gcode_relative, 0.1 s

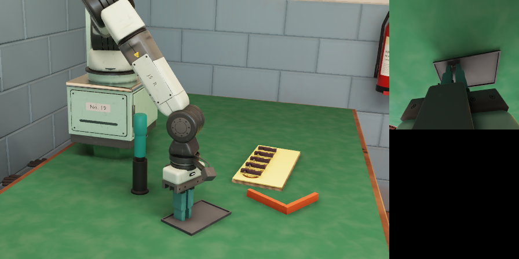R 327 -395 16, 0 0 -100, 46 89 0, 11. Camera 577 -1385 552, -21 93 -31, 97 24 4

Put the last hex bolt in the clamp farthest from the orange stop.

G91 G1 X0.0 Y0.0 Z2.3 A0.0 B0.0 C0.0 S8.2
